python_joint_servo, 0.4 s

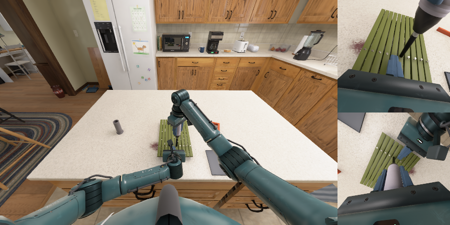R joints 49 -1 -36 73 29 -114 -7, 522 -47 177, 0 0 -100, -71 71 0, 34. L joints 33 8 -77 83 -22 -71 -96, 500 -25 50, 83 0 -56, 0 -100 0, 0. Torso joints 454. Base. Head 0 39. Camera 113 0 633, 78 0 -63, 0 -100 0
right.servo_j([0.861, -0.011, -0.627, 1.280, 0.503, -1.984, -0.118])
right.gripper.move(0.034)
left.servo_j([0.576, 0.141, -1.350, 1.456, -0.376, -1.246, -1.684])
left.gripper.move(0.000)
torso.move(0.454)
base.move(0.000, 0.000, 0.000)
head.move(0.001, 0.679)

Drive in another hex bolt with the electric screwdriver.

right.servo_j([0.854, -0.010, -0.628, 1.271, 0.503, -1.971, -0.122])
right.gripper.move(0.000)
left.servo_j([0.574, 0.140, -1.350, 1.445, -0.364, -1.241, -1.687])
head.move(-0.001, 0.679)
